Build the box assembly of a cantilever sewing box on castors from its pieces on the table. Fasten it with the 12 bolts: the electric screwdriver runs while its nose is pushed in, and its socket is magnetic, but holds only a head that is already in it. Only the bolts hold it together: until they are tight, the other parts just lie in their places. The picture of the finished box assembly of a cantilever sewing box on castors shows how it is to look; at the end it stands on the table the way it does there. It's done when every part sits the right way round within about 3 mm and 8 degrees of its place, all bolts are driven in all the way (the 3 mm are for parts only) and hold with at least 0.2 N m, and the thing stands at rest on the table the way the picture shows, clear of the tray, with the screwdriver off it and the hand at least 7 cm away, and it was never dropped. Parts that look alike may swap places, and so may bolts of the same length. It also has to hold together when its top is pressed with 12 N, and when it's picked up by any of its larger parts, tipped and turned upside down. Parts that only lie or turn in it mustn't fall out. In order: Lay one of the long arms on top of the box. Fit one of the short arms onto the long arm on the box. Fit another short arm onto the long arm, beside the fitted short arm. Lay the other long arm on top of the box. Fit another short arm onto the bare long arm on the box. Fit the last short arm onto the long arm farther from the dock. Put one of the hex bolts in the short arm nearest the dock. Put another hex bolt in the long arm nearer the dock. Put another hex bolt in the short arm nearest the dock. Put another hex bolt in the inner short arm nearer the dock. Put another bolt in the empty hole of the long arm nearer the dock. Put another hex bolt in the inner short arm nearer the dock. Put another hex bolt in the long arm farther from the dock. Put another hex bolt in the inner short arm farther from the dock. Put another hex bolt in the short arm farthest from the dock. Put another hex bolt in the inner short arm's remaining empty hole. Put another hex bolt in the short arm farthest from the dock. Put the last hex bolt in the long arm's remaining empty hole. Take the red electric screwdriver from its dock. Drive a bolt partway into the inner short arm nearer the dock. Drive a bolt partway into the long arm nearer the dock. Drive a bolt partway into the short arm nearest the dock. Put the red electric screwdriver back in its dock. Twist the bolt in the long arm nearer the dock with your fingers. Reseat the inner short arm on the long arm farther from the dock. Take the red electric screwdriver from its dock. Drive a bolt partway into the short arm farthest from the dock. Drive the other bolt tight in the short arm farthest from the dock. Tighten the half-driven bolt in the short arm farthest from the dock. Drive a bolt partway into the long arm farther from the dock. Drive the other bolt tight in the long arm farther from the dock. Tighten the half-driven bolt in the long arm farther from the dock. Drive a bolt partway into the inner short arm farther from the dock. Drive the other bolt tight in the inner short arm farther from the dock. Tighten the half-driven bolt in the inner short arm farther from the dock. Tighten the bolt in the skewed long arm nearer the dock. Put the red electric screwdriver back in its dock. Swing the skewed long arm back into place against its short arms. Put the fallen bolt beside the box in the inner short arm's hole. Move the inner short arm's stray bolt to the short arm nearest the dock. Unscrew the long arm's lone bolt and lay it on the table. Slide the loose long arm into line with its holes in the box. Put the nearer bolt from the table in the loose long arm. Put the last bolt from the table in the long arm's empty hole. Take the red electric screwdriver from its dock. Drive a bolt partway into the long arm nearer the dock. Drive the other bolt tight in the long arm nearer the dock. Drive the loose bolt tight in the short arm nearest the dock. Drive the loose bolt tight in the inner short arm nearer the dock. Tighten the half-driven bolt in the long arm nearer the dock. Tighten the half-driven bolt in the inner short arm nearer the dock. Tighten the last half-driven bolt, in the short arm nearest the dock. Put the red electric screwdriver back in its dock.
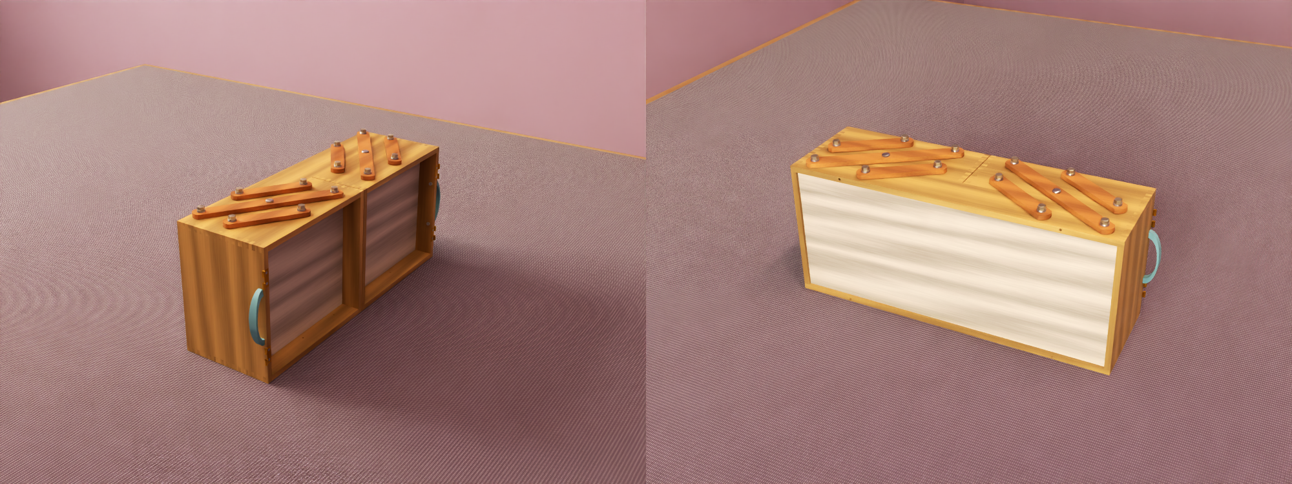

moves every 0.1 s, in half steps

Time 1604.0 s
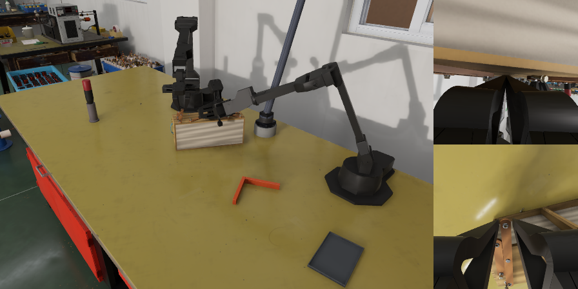C530 R463637549496600501600504507017 L495637542466553578407492465000

hold
hold
hold
hold
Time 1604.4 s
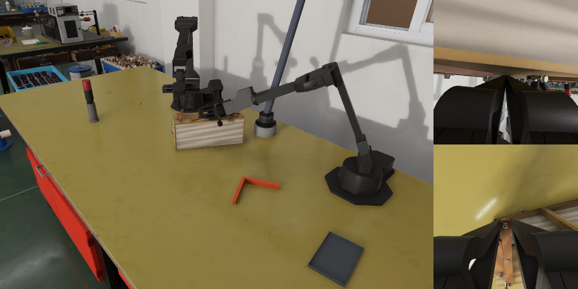C530 R464637549496600501600504507012 L495637542466553578407492465000

hold
hold
hold
hold
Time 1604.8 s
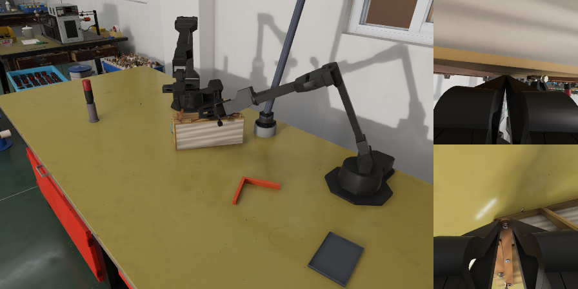C530 R464637549496600501600504507012 L495637542466553578407492465000

hold
hold
R499494497 L499510493
R498484495496500500500 L501520492496500498500
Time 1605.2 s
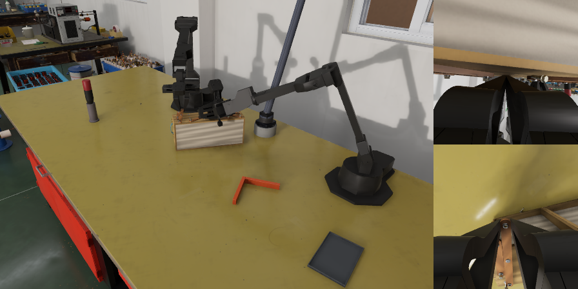C530 R464637549496600501600504507012 L495637542466553578407492465000

R500474491491500500500 L502532490495500496500
R499466488489500500500 L508546488494500495500
R499460488487500501500 L510558487491500491500
R498456486 L514570484489502491500
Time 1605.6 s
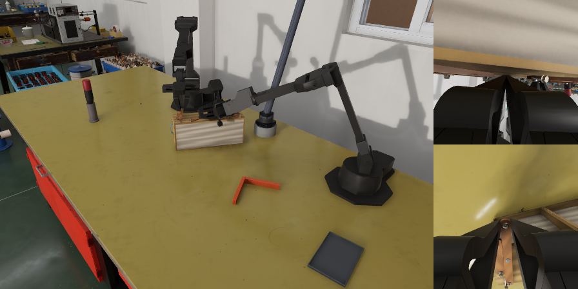C530 R464636549496600501600504507012 L495637543466552578407492465000

R498458486487500501500 L514580482486502487500
R498458484
R498456484487500501500 L515582481
hold
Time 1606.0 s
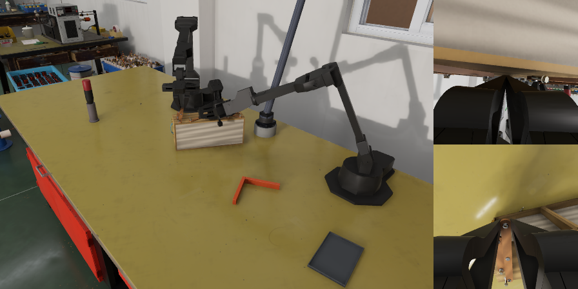C530 R463635549496600500600504507012 L495637543466552578407493465000

hold
hold
hold
hold
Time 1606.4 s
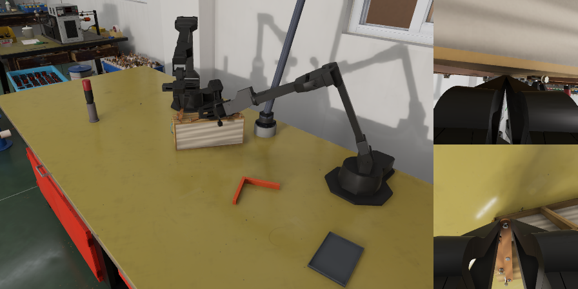C530 R463635549496600500600504507012 L495637543466552578407493465000

hold
hold
hold
hold
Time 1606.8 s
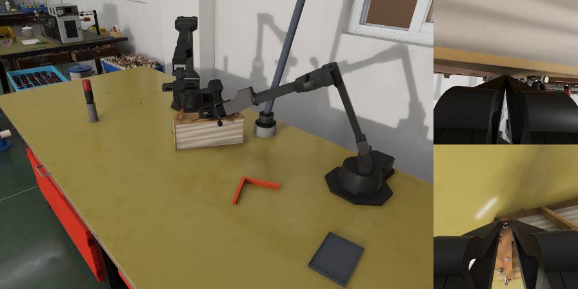C530 R463635549496600500600504507012 L495637543466552578407493465000

hold
hold
hold
hold
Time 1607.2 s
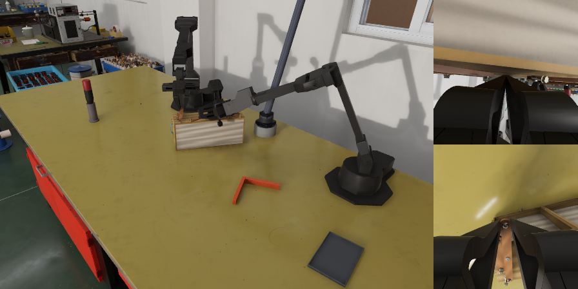C530 R463635549496600500600504507012 L495637543466552578407493465000

hold
hold
hold
hold
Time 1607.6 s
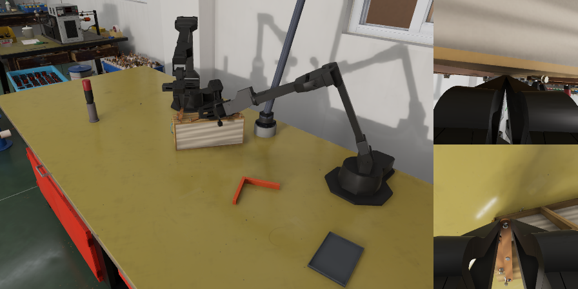C530 R463635549496600500600504507012 L495637543466552578407493465000

hold
hold
hold
hold
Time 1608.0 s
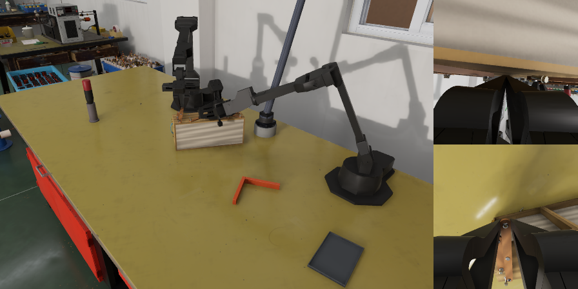C530 R463635549496600500600504507012 L495637543466552578407493465000

hold
hold
hold
hold
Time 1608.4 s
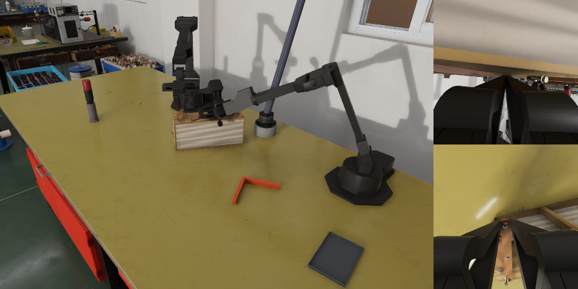C530 R463635549496600500600504507012 L495637543466552578407493465000

hold
hold
hold
hold
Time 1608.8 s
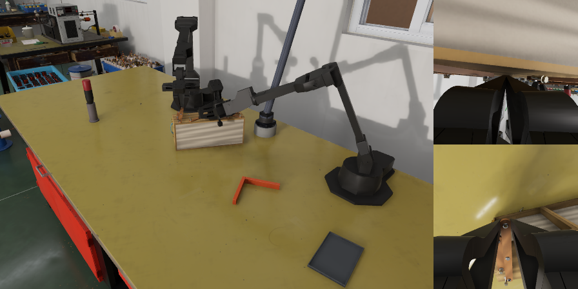C530 R463635549496600500600504507012 L495637543466552578407493465000

hold
hold
hold
hold
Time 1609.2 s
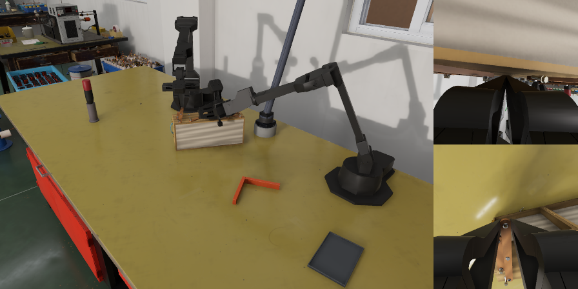C530 R463635549496600500600504507012 L495637543466552578407493465000

hold
hold
hold
hold
